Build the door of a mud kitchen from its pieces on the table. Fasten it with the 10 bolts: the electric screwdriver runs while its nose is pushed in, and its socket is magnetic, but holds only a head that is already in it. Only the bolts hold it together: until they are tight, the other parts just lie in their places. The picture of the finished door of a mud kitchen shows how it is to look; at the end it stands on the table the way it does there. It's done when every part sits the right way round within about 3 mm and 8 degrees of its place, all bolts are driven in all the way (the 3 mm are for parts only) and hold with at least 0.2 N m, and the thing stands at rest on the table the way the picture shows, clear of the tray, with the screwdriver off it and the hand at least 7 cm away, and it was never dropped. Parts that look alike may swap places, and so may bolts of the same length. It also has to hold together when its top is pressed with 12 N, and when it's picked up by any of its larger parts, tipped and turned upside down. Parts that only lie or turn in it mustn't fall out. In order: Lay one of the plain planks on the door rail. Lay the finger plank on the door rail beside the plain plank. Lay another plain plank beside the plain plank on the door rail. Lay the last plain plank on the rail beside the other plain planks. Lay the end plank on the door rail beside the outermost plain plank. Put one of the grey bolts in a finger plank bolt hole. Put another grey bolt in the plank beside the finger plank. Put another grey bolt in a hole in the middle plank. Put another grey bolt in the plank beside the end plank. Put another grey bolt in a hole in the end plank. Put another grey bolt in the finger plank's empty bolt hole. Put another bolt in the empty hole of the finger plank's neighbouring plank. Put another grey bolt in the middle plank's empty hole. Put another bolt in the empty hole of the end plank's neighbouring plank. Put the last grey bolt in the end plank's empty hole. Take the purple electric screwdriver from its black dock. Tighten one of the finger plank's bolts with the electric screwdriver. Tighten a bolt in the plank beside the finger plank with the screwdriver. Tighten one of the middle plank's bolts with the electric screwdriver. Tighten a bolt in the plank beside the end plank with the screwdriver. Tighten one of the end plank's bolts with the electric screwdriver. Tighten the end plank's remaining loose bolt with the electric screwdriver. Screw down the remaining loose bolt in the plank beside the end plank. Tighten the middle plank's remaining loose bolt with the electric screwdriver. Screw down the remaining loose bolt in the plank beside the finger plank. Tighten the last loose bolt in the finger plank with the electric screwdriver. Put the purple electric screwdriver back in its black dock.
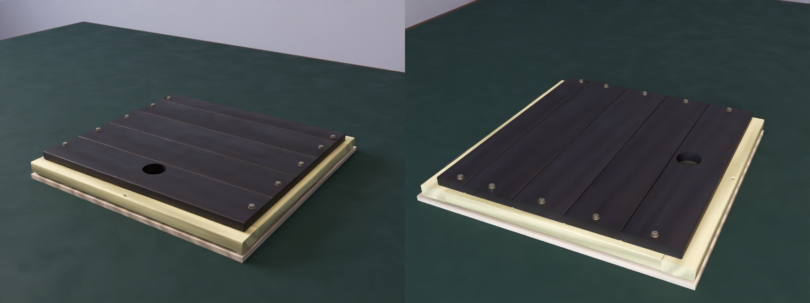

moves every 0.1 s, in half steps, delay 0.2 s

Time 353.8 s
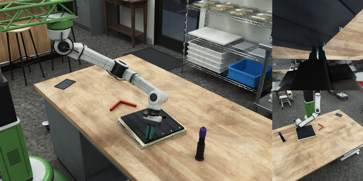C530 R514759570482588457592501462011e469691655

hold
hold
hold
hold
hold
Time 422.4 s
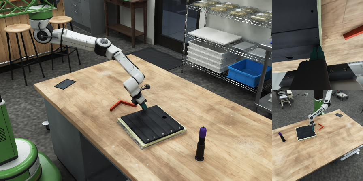C530 R510758646539588527443500582006e442667688

hold
hold
hold
hold
hold
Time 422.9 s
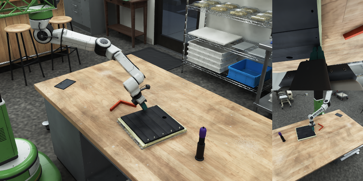C530 R510758646539588527443500582006e442667688

hold
hold
R499500503
R499502503
hold
R499500498
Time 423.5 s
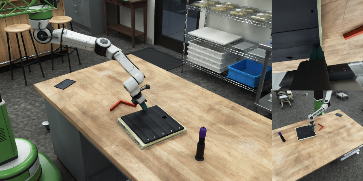C530 R510758646539588527443500582006e442667688

hold
R499498496
R500500496
hold
R501500497
R502498499
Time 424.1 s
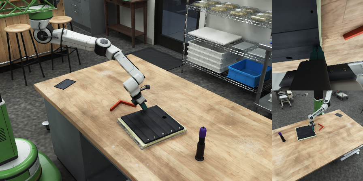C530 R510759647539588527443500582006e442667688

hold
R501500502
hold
R498500501500500500500
hold
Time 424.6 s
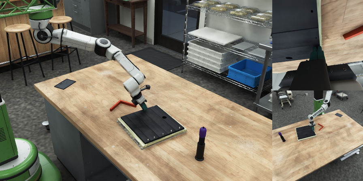C530 R510759647538588527443500582006e442667688

R497498499
hold
R500500500
hold
hold
R500498500
